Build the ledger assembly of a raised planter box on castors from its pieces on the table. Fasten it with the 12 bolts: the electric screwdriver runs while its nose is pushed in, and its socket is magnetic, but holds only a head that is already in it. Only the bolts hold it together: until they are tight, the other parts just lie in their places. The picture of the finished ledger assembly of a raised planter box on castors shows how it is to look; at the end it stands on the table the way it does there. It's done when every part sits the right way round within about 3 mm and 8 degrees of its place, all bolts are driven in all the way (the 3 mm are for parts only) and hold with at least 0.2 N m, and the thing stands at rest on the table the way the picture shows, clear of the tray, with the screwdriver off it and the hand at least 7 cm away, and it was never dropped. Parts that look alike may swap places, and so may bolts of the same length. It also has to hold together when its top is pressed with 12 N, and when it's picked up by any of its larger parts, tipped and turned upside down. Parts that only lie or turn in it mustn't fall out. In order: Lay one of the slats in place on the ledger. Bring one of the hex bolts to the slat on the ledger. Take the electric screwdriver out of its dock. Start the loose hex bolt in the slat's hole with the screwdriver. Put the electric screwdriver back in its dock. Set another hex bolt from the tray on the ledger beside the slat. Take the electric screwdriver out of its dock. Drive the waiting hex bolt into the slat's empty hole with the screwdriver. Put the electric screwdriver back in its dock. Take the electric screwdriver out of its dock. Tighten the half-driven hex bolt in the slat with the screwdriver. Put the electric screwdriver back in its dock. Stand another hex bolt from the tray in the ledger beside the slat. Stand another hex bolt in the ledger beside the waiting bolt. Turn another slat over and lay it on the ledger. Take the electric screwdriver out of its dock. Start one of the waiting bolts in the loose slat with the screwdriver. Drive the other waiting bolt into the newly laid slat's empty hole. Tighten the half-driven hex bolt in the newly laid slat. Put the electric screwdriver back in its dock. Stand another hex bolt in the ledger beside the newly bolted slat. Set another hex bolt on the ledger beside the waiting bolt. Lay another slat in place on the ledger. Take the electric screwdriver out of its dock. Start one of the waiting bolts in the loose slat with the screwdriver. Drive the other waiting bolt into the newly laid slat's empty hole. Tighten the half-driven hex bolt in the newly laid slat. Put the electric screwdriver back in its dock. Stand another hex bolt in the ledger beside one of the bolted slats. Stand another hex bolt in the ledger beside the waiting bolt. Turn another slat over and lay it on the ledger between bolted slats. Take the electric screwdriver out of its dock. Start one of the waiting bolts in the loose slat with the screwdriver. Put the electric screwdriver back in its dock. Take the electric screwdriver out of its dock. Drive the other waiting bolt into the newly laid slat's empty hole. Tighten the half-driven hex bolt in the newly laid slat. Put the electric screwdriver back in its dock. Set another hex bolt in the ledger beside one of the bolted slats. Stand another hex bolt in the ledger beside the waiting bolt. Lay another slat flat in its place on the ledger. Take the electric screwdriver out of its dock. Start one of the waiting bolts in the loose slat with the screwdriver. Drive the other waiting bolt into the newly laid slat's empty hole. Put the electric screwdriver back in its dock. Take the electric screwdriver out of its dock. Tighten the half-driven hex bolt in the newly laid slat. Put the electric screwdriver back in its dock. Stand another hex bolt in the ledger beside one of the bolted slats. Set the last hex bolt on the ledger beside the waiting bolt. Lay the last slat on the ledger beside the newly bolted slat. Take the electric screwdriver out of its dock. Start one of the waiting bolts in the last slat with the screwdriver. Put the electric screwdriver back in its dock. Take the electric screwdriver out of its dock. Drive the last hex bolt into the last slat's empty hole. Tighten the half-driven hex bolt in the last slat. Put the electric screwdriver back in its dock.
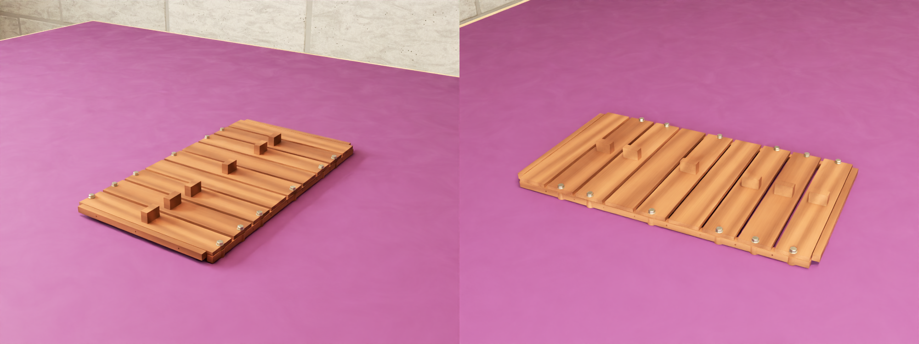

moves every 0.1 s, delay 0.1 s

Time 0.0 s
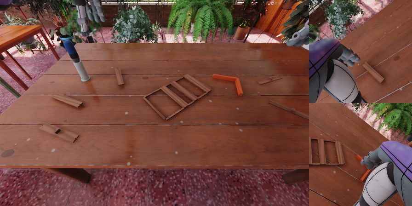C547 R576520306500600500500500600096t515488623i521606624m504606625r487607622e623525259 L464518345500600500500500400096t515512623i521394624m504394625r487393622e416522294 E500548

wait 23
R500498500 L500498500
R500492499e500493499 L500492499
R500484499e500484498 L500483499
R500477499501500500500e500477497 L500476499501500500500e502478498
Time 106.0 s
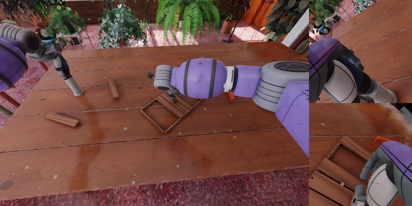C550 R530607358504600504573494568004t517533606i518561608m506543574r490540566e575541305 L397583374499600500534500406052t515487624i521420625m504420625r488419622e401543277 E495550

hold
hold
hold
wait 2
Lt500498500i500502500m500502500r500502500
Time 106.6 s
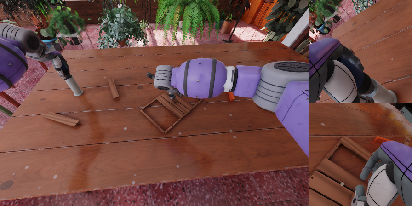C550 R530607358504600504573494568004t517533606i518561608m506543574r490540566e575541305 L397583374499600499534500406052t515487624i521420625m504420625r488419622e401543277 E495550

L500500500499500499500t500497500m500501500r500505500
Lt500489499i500506500m500503500r500506500
Lt501479496i500511498m500506499r500505500
Lt502470492i500518497m500510498r500505500
Lt503472491i499516496m500510498r500504500
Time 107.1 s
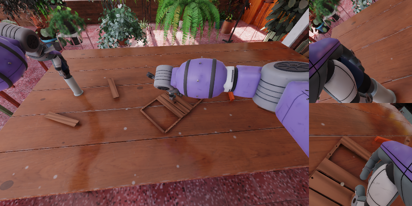C550 R530607358504600504573494568004t517533606i518561608m506543574r490540566e575541305 L397583374500600498534498406038t515478624i521426625m504423625r488424622e402542277 E495550

Lt502474492m500508499r500505500
L499500502t502479494i499510498m500504500r500505500
Lt502478494i500510498
Lt502475492i500511497
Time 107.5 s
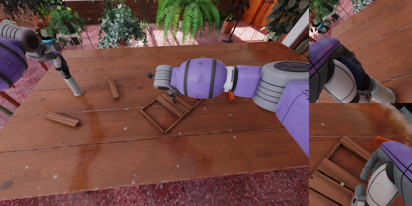C550 R530607358504600504573494568004t517533606i518561608m506543574r490540566e575541305 L397583374500600498534498406029t515475624i520431624m504432624r488430622e402542277 E495550

Lt502473491i500512497m500503499
Lt503471490i500513497m500504499
hold
Li499514496
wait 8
L499497502501499500500
L499492502
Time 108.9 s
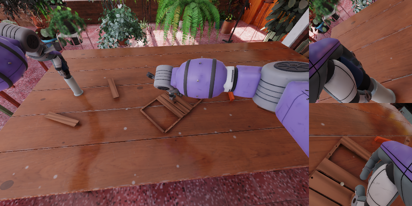C550 R530607358504600504573494568004t517533606i518561608m506543574r490540566e575541305 L397583374500600498534498406028t515475624i521432625m504432624r488432622e402542277 E495550

L499487502
L499484502
L499487501
L500493500501500501500t502472490m501505498
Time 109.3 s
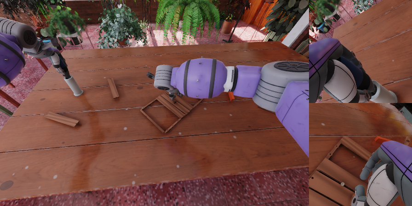C550 R530607358504600504573494568004t517533606i518561608m506543574r490540566e575541305 L397579374500600499535499406028t515474624i521431625m504431624r488432622e402541278 E495550

hold
hold
L500498500t503472490m500505498
hold
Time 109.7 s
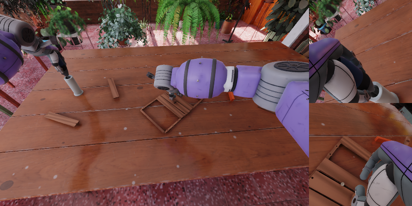C550 R530607358504600504573494568004t517533606i518561608m506543574r490540566e575541305 L397578374499600499535500406028t514474624i521431625m504431624r488432622e401541277 E495550

L500492500t504472490
L500482500
L501471500
L501466499
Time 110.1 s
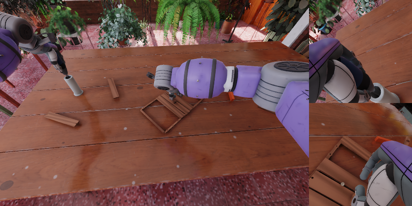C550 R530607358504600504573494568004t517533606i518561608m506543574r490540566e575541305 L396574374499600499535500406028t515474624i521431625m504431624r488432622e401539278 E495550

L501462498
L501463498
L501467499
L501471500
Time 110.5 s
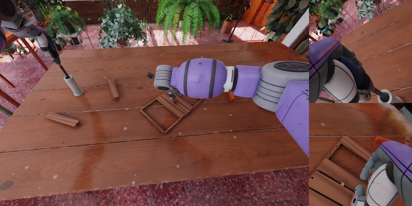C550 R530607358504600504573494568004t517533606i518561608m506543574r490540566e575541305 L397560374499600500535500406028t515474624i521431625m504431624r488432622e402533279 E495550

L501479500500501499500
hold
L499498500500500500500
L500499500
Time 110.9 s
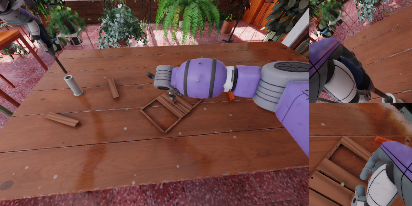C550 R530607358504600504573494568004t517533606i518561608m506543574r490540566e575541305 L397551374500600500534499406028t515474624i521431625m504431624r488432622e403529281 E495550

hold
hold
Lt504472490
R500499500 L501499500
R501492500 L509501499500503500500
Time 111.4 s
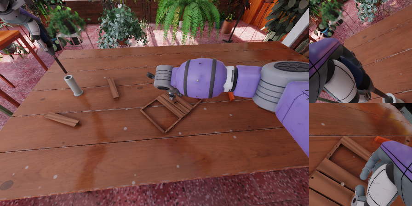C550 R530607358504600504573494568004t517533606i518561608m506543574r490540566e575541305 L397551374500600499535500406028t515474624i521431625m504431624r488432622e403529281 E495550

R503483500500499500500 L520503498500506500500e498502498
R510482500500493500500 L531505498499509500500
R516487500499487500500 L539506498499511500500
R521490500499483500500 L546508497500513500500
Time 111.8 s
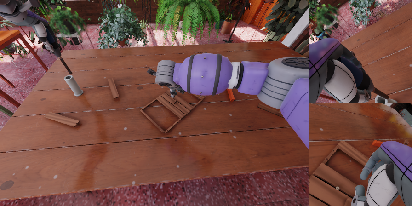C550 R531602358504600505572494570004t517533606i518561608m506543574r490540566e578539304 L403553373500600500529500404028t515474624i521431625m504431624r488432622e403530281 E495550

R522490500499482501500 L548506497500514500500
R522490499499482501500 L549508496500514500500
R521489499499482500500 L549509496500514500500t504473490e507507505
R521489500499482500500 L548510495499514500500
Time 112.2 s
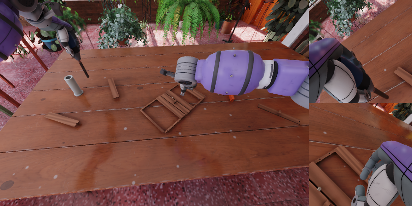C550 R541597358503600504550495587004t517533606i518561608m506543574r490540566e592534299 L424557372499600499508499400028t515474624i521431625m504431624r488432622e405535282 E495550

R522490500499482501500e528488480 L547508495499514500500
R523489500499482501500 L547507495500514500500
R522489500499482500500 L548506495500514500500
R521490500498482500500 L547507495499513500500
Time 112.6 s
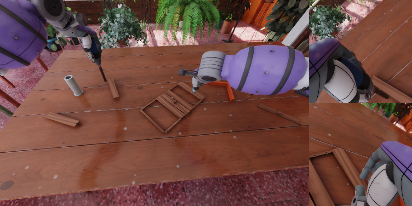C550 R550593358501600503524496597004t517533606i518561608m506543574r490540566e604530290 L445561370498600499487499401028t516474624i521431625m504431624r488432622e409538285 E495550

R521490499498482501500 L548508495499514500500
R521489499499482501500 L547508495500514500500e517503510
R521489499499482500500 L546508496500513500500
R520490500499483500500 L546507496500513500500
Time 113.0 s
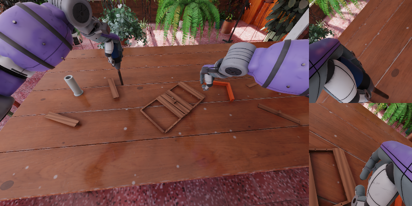C550 R559589358500600501498499600004t517533606i518561608m506543574r490540566e613527281 L465565368497600498467498406028t516474624i521431625m504431624r488432622e416540289 E495550

R519491501499484501500 L547508496500514500500
R516492501499487501500 L547508496500514500500
R511494500500491500500 L546507496500513500500
R506496500500495500500 L546508496500514500500
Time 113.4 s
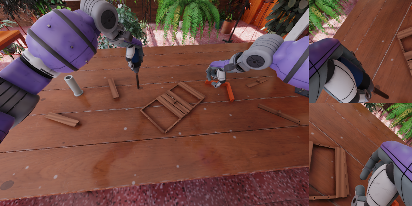C550 R566585358500600500475500597004t517533606i518561608m506543574r490540566e617525275 L485568367497600499449497414028t516474624i521431625m504431624r488432622e426542294 E495550

R503499500500498500500 L546509496500514500500e528500509
L548509496500514500500
L547506497500513500500
L545505497500513499500
